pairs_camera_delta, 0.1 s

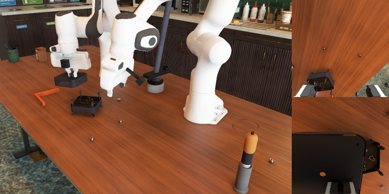R -349 -109 1246, 3 92 39, 93 12 -35, 8. L -113 -33 1015, -17 86 48, -39 39 -84, 80. Camera 1368, 1 -90 -43

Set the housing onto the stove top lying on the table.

R: position x=+40 y=+12 z=-31 rotation rx=-0.5 ry=-5.5 rz=-2.3 grip=-2
